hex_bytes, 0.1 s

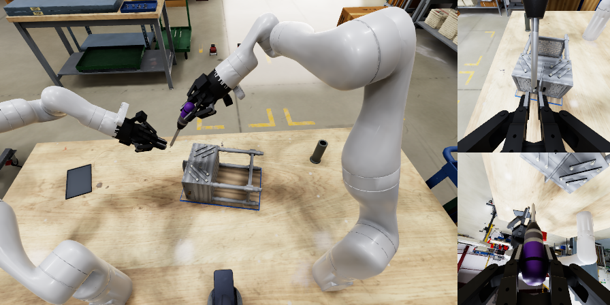R -121 465 546, -74 64 -19, 37 16 -91, 33. L -244 605 539, 78 62 5, 7 0 -100, 12. Camera 821, 0 77 63, 100 0 0

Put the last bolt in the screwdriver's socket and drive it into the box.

7FB8067E480081B824BE77C980273C8008008006A2
